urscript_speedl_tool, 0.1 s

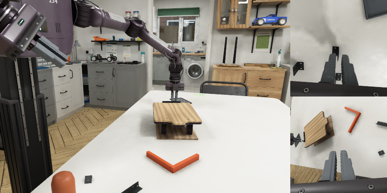R -199 39 498, 62 64 45, -12 64 -76, 7. L 183 349 1257, 0 100 0, 100 0 -1, 10. Base. Camera 395, 0 25 97, 100 -1 0

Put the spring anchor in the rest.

speedl(in_tool([0.000, 0.000, 0.000, 0.00, 0.00, 0.00]), a=5) # right
rq_move(235) # right
speedl(in_tool([-0.003, -0.003, -0.075, 0.00, 0.00, 0.00]), a=5) # left
rq_move(232) # left
set_base([0.000, 0.000, 0.00])
